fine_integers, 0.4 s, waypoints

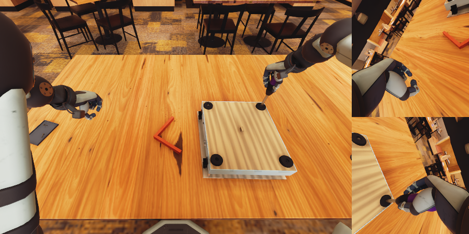R 594 -353 186, -4 -16 -99, 96 26 -8, 22, tips 13 14 104, 19 46 104, 3 51 106, -10 44 102. L 475 269 161, 0 0 -100, -97 26 0, 4, tips 14 -27 91, 15 -51 91, 6 -36 62, -8 -34 55. Base. Head 0 50. Camera 130 0 556, 64 0 -77, 0 -100 0
59427,-35310,18557,18561,24440,-2381,2221,1277,1399,10448,1897,4614,10443,332,5146,10555,-1026,4409,10217,47459,26934,16105,19102,-24929,-70,430,1441,-2690,9055,1496,-5129,9135,554,-3632,6202,-810,-3381,5507,0,0,0,-7,8718

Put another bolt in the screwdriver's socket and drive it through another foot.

59243,-35562,18103,18571,24454,-2391,723,1389,4102,9746,1689,3581,9992,360,4169,10141,-993,4069,10072,47441,26894,16127,19101,-24928,-65,427,1448,-2696,9056,1534,-5069,9217,552,-3620,6128,-812,-3380,5517,-5,20,2,-6,8721
